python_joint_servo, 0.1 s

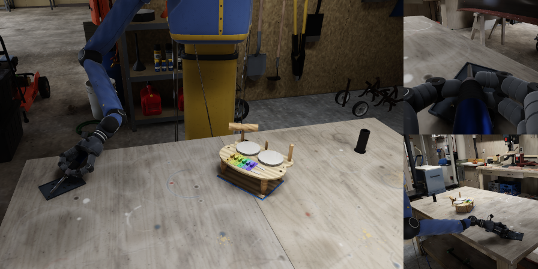R joints 1 44 -40 96 46 -39 132, 758 -530 44, 83 -43 -35, -45 -89 1, 13, tips 0 -21 158, 15 15 159, -15 15 159. Torso joints 872. Base. Camera 1749 16 793, -87 -3 -50, -4 100 0
arm.servo_j([0.026, 0.776, -0.691, 1.681, 0.804, -0.678, 2.302])
arm.gripper.move(0.013)
arm.move_thumb(0.000, -0.021, 0.158)
arm.move_index(0.015, 0.015, 0.159)
arm.move_middle(-0.015, 0.015, 0.159)
torso.move(0.872)
base.move(0.000, 0.000, 0.000)

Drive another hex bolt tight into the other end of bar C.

arm.servo_j([0.030, 0.774, -0.688, 1.675, 0.793, -0.678, 2.307])
arm.gripper.move(0.000)
arm.move_thumb(0.000, -0.004, 0.148)
arm.move_index(0.015, 0.001, 0.150)
arm.move_middle(-0.015, 0.002, 0.152)
base.move(0.000, 0.000, -0.001)
